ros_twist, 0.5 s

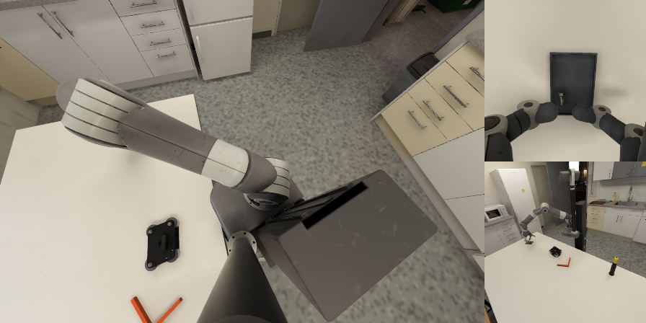R 622 371 51, 9 1 -100, 18 -98 1, 17, tips 0 -21 158, 30 123 159, 0 19 160, -30 125 157. Base. Head -30 68. Camera -11 129 757, 32 -19 -93, -50 -87 0

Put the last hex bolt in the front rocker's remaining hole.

twist: {linear: {x: 0.003, y: -0.002, z: -0.035}, angular: {x: 0.01, y: 0.02, z: -0.01}}
gripper: {position: 0.018}
thumb: {thumb_x: 0.000, thumb_y: 0.000, thumb_z: 0.000}
index: {index_x: 0.000, index_y: 0.000, index_z: 0.000}
middle: {middle_x: 0.000, middle_y: 0.000, middle_z: 0.000}
ring: {ring_x: 0.000, ring_y: 0.000, ring_z: 0.000}
cmd_vel: {linear: {x: 0.000, y: 0.000}, angular: {z: 0.000}}
head: {pan: 0.00, tilt: 0.00}
